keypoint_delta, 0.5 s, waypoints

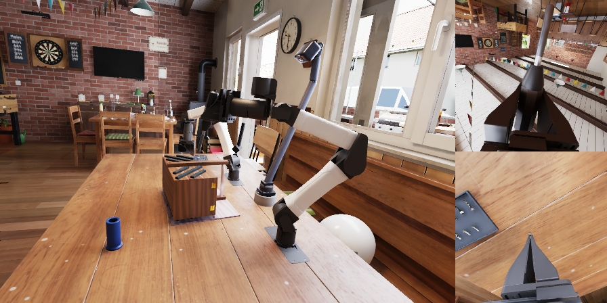R -199 412 1512, -3 99 -13, -2 -13 -99, 1. L -63 86 784, -92 -2 38, -38 -9 -92, 34. Camera 483, 2 24 97, 100 -7 0

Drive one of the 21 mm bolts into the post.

R484474416499496461495492472 L508484546544472594562480557
